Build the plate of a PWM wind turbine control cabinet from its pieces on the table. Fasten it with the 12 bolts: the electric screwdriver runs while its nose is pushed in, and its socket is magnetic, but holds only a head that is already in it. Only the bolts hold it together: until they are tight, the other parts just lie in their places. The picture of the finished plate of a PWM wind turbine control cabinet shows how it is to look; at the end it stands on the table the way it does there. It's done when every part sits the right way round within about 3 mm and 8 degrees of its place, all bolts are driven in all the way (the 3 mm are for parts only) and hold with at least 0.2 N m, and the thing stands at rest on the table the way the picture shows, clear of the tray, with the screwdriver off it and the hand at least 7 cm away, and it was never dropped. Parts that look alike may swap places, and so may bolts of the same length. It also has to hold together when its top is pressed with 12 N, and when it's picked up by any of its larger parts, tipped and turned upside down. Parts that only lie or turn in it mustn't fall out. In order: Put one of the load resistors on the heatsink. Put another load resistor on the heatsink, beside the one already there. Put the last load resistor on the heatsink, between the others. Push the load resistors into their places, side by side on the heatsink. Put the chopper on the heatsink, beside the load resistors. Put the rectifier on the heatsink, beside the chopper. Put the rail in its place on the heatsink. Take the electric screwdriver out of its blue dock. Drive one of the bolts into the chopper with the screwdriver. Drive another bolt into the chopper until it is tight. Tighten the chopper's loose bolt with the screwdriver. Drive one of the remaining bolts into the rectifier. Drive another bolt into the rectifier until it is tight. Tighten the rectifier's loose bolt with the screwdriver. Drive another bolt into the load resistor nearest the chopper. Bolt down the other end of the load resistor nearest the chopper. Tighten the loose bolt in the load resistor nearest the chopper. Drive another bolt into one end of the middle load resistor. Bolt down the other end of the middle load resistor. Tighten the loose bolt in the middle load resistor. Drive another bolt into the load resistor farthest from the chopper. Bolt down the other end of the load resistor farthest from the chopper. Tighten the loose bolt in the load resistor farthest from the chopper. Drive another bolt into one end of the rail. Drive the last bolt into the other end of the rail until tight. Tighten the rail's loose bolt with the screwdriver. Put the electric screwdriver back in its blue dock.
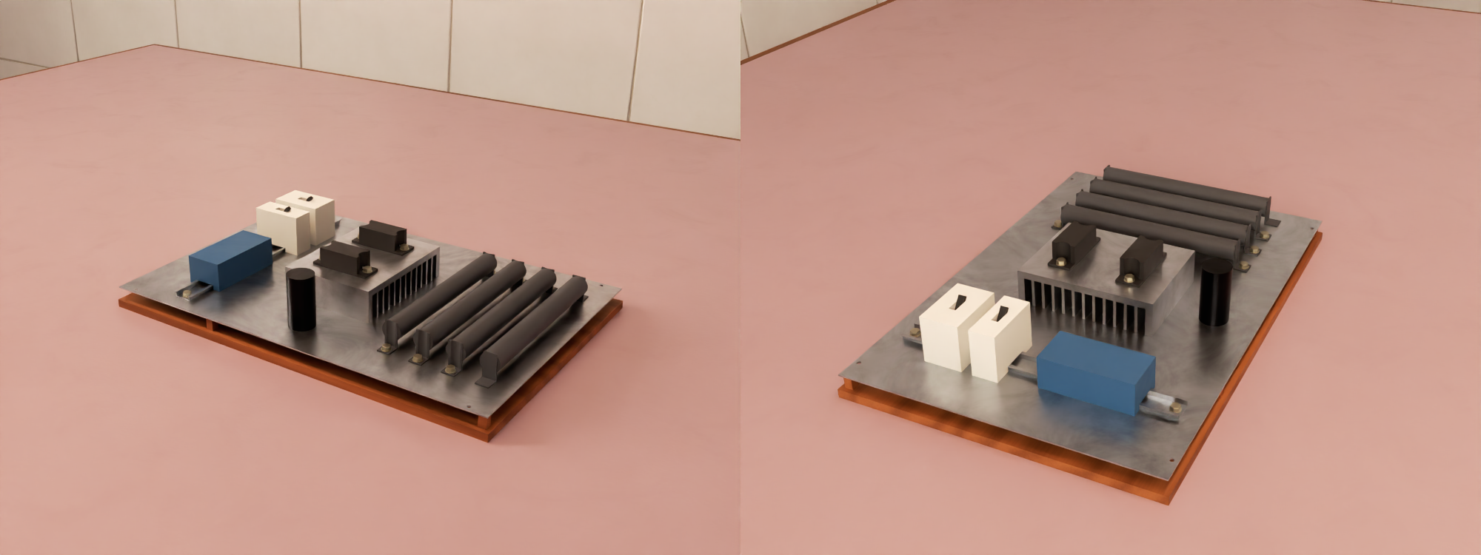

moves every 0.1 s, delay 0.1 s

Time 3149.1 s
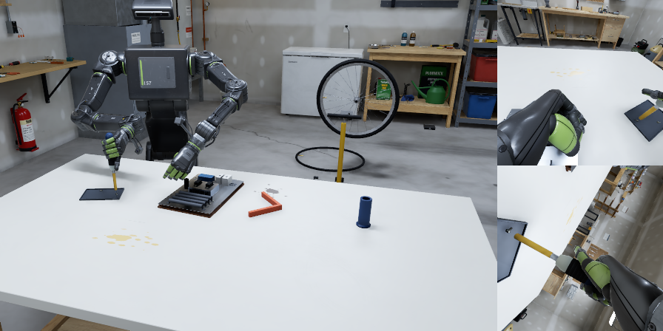C521 R357638626416526452551505414000t565596578i521530570m505529561r489528555l473537570e319623708 L420656622438577514510490599000t521456580i517453624m506456574r490460566l478462560e483594706

R498498506500518500500
R498498506500517499500e526494493
R498498506500515499500
R499498505500512500500
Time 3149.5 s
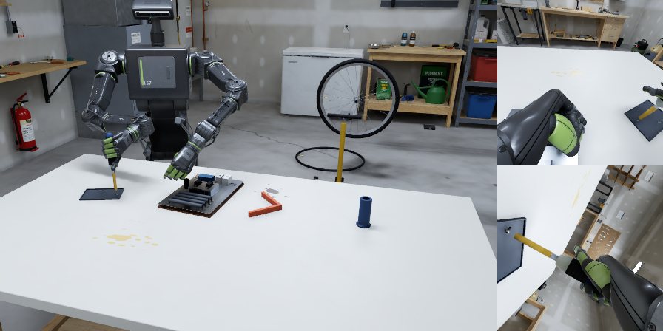C521 R356638629407526475527505404000t565596578i521530570m505529561r489528555l473537570e331622705 L420656622438577514510490599000t521456580i517453624m506456574r490460566l478462560e483594706

R499498503500508500500
R499498502
R499498502500501499500
hold
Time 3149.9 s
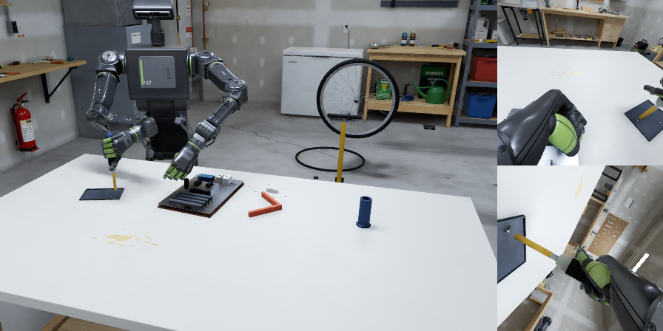C521 R356638630404525485517505402000t565596578i521530570m505529561r489528555l473537570e337621704 L420656622438577514510490599000t521456580i517453624m506456574r490460566l478462560e483594706

hold
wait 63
R499499501
R499503501500500499500
R499506501
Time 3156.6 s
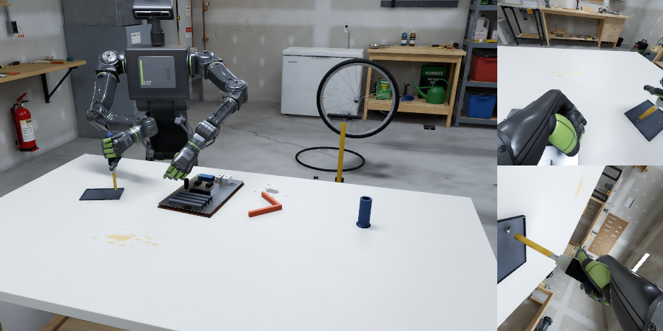C521 R356638630405526485517505402000t565596578i521530570m505529561r489528555l473537570e337621704 L420656622438577514510490599000t521456580i517453624m506456574r490460566l478462560e483594706

R499506501
R499505501
R499503501
R499501501
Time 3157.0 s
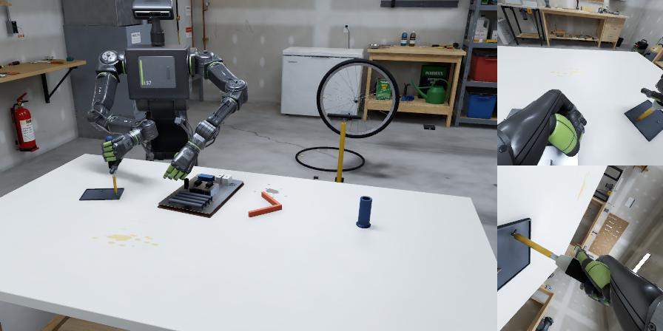C521 R356641630405526485517505402000t565596578i521530570m505529561r489528555l473537570e337622705 L420656622438577514510490599000t521456580i517453624m506456574r490460566l478462560e483594706

R500500501
R500500501
hold
hold
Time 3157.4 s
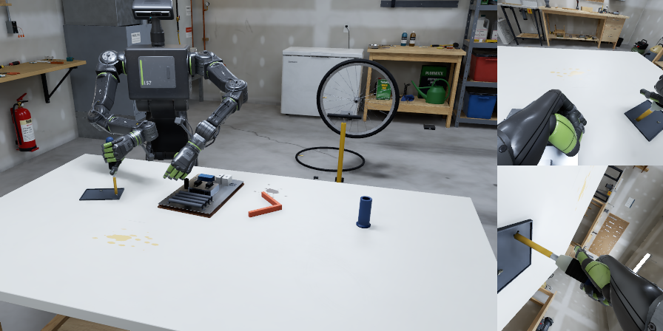C521 R356642630405526485517505402000t565596578i521530570m505529561r489528555l473537570e337622705 L420656622438577514510490599000t521456580i517453624m506456574r490460566l478462560e483594706

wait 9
R499499501
R499500501
R499500499500497499500
R500499497500494499500
R499499495500490500500
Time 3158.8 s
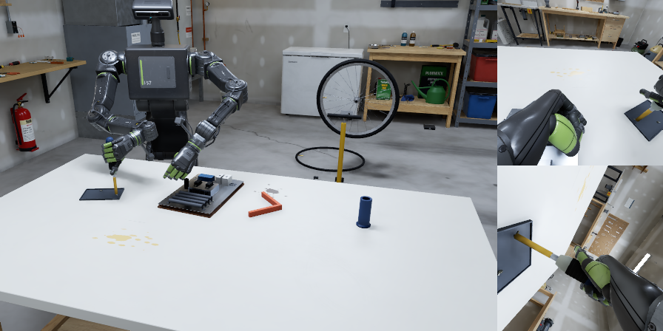C521 R356642630405527483519505402000t565596578i521530570m505529561r489528555l473537570e337622705 L420656622438577514510490599000t521456580i517453624m506456574r490460566l478462560e483594706

R499499492500486500500
R500499490500483500500
R501498490500482500500
R502499490500482500500
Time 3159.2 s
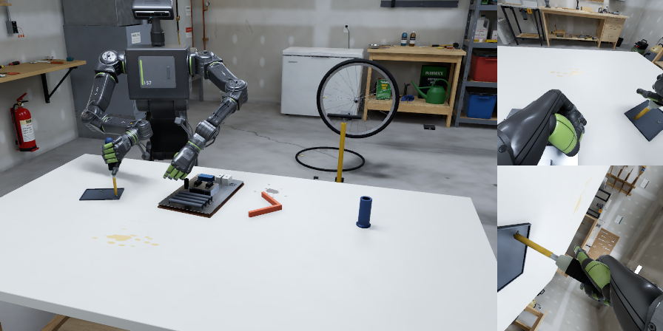C521 R357642625410527465537505407000t565596578i521530570m505529561r489528555l473537570e329623706 L420656622438577514510490599000t521456580i517453624m506456574r490460566l478462560e483594706

R502499489499482500500
R503499489499482500500
R503499490500482499500e476492500
R503499490500482499500
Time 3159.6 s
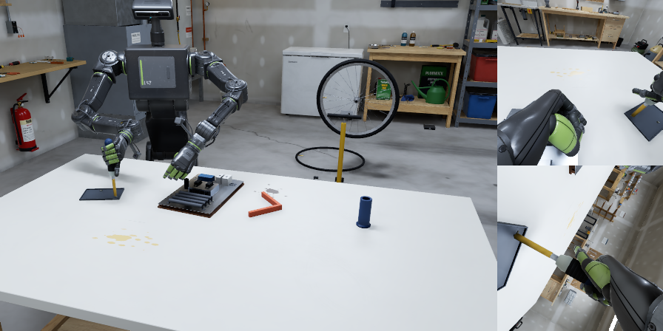C521 R358642619423526442561505421000t565596578i521530570m505529561r489528555l473537570e319623707 L420656622438577514510490599000t521456580i517453624m506456574r490460566l478462560e483594706

R503499491500483500500
R503499494500487500500
R502499497499491500500
R501499499499495500500
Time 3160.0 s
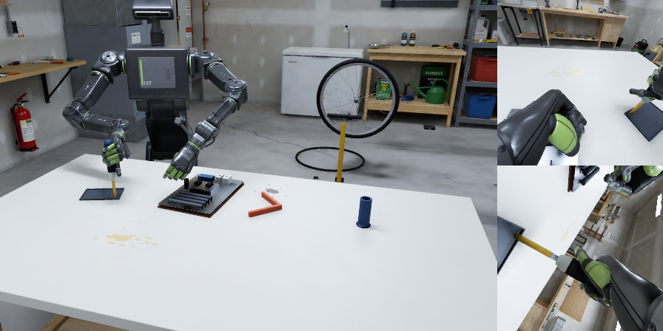C521 R361642614438527426578506437000t565596578i521530570m505529561r489528555l473537570e310619708 L420656622438577514510490599000t521456580i517453624m506456574r490460566l478462560e483594706

hold
hold
hold
hold
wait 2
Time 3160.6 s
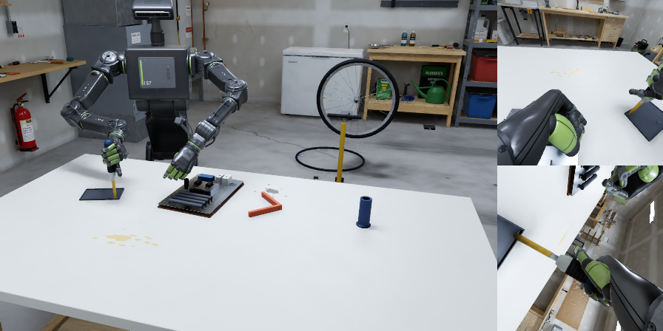C521 R361642614442527423580505441000t565596578i521530570m505529561r489528555l473537570e309619708 L420656622438577514510490599000t521456580i517453624m506456574r490460566l478462560e483594706

hold
hold
hold
hold
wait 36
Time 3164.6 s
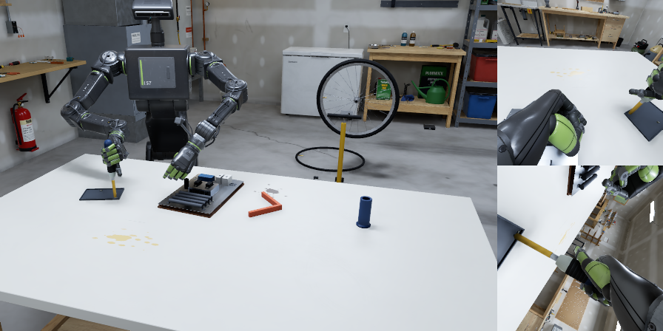C521 R361642614442527423580505441000t565596578i521530570m505529561r489528555l473537570e309619708 L420656622438577514510490599000t521456580i517453624m506456574r490460566l478462560e483594706

R500499500500501500500
R501499500500503500500
R502498500499503500500
R502498499
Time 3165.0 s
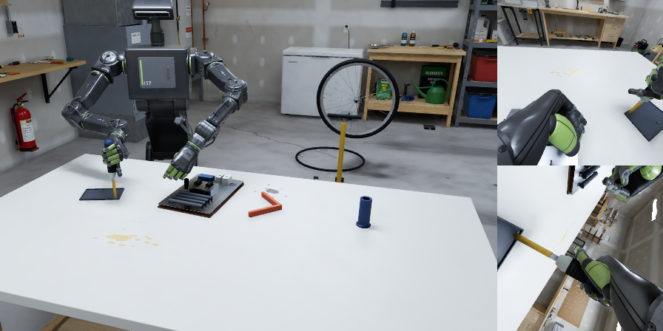C521 R361642614440527425579505439000t565596578i521530570m505529561r489528555l473537570e310619708 L420656622438577514510490599000t521456580i517453624m506456574r490460566l478462560e483594706

R501498499
R500498499
hold
hold
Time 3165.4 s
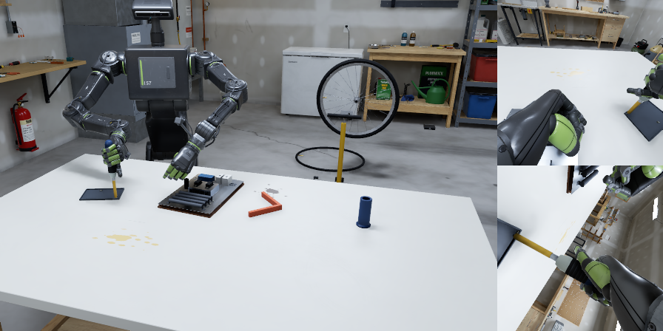C521 R362642613439527425579505438000t565596578i521530570m505529561r489528555l473537570e311619707 L420656622438577514510490599000t521456580i517453624m506456574r490460566l478462560e483594706

R499497500
hold
hold
R499497501
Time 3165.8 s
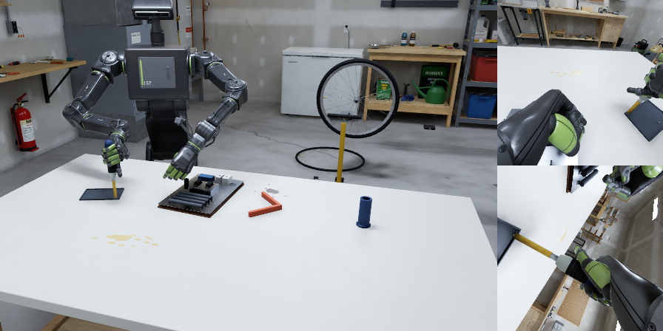C521 R362642613439527425579505438000t565596578i521530570m505529561r489528555l473537570e311619707 L420656622438577514510490599000t521456580i517453624m506456574r490460566l478462560e483594706

R499496502
R500496502
R500495502
R500493502
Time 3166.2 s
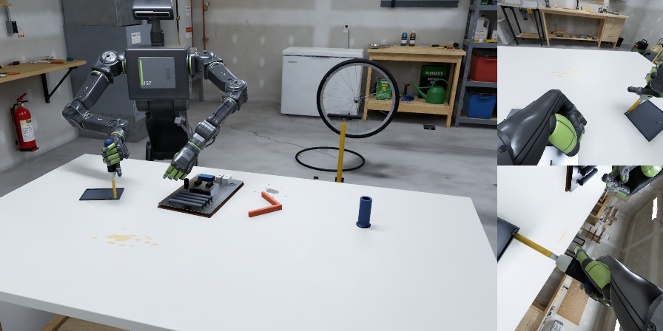C521 R362641613439526425578505438000t565596578i521530570m505529561r489528555l473537570e311619707 L420656622438577514510489599000t521456580i517453624m506456574r490460566l478462560e483594706

R500491501
R500491501
R500492501
hold
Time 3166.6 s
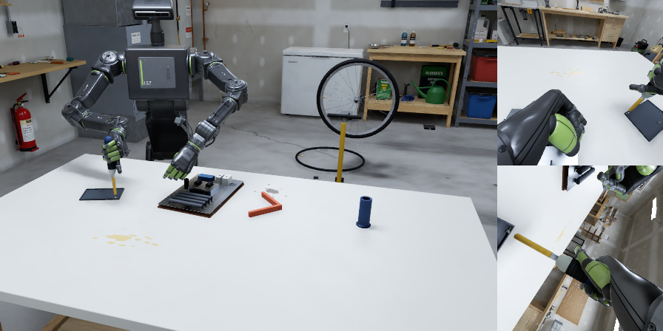C521 R362638613439526425579505438000t565596578i521530570m505529561r489528555l473537570e310618707 L420656622438577514510490599000t521456580i517453624m506456574r490460566l478462560e483594706

R499497501501500500500
hold
R500498502
hold
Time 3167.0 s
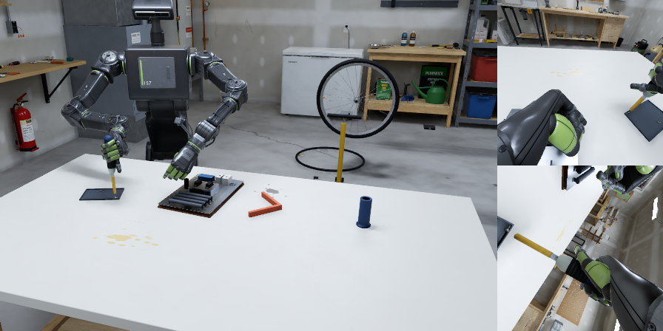C521 R361638613439527425578506438000t565596578i521530570m505529561r489528555l473537570e310618706 L420656622438577514510490599000t521456580i517453624m506456574r490460566l478462560e483594706

hold
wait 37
R497499501500501498500
R492500502499502494500
R487502503499502491500
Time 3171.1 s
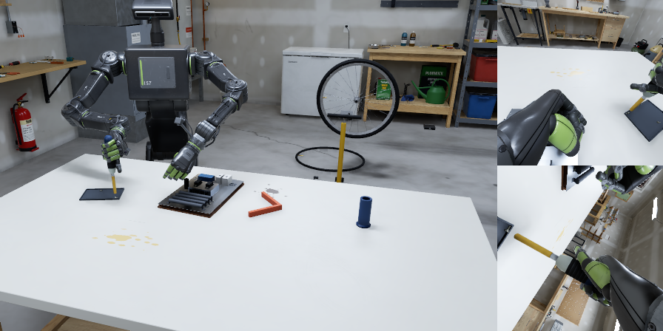C521 R361638613439527425578505438000t565596578i521530570m505529561r489528555l473537570e310618707 L420656622438577514510490599000t521456580i517453624m506456574r490460566l478462560e483594706

R482503505499503488500
R479504506498504486500
R479507507497504484500
R479508507497504483500e486507514
